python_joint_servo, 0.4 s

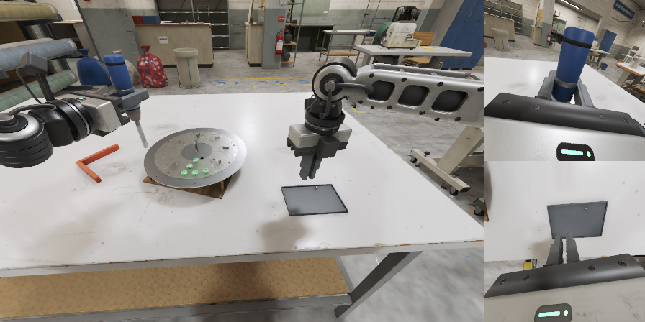R joints 100 44 -94 101 -83 91 48, 448 -183 97, 0 0 -100, 16 -99 0, 8. L joints 112 67 -117 119 -19 -25 -64, 563 197 252, 90 -44 0, -44 -90 1, 34. Torso joints 270. Base. Head -4 38. Camera 126 -6 395, 78 -6 -62, -7 -100 0
right.servo_j([1.738, 0.768, -1.649, 1.770, -1.445, 1.582, 0.838])
right.gripper.move(0.008)
left.servo_j([1.951, 1.175, -2.049, 2.070, -0.340, -0.434, -1.124])
left.gripper.move(0.034)
torso.move(0.270)
base.move(0.000, 0.000, 0.000)
head.move(-0.072, 0.665)

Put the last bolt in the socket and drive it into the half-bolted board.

right.servo_j([1.665, 0.817, -1.719, 1.696, -1.514, 1.480, 1.359])
right.gripper.move(0.009)
left.servo_j([1.938, 1.176, -2.044, 2.071, -0.354, -0.438, -1.117])
left.gripper.move(0.000)
torso.move(0.273)
